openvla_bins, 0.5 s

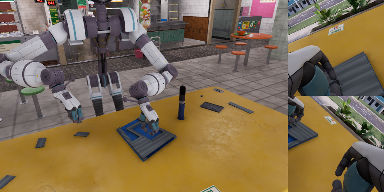R -348 131 1005, 2 91 41, 72 28 -64, 2, tips 24 42 133, 27 75 136, 9 55 93. L 25 206 1093, -4 94 33, -70 -26 66, 2, tips 24 -42 133, 27 -75 136, 9 -54 92. Base. Camera 1458, -3 -91 -42

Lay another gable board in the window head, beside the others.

118 131 131 128 147 134 44 129 117 129 127 139 128 128 128 128 129 113 122 128 129 128 6 128 128 128 128 128 128 128 128 128 128 128 128
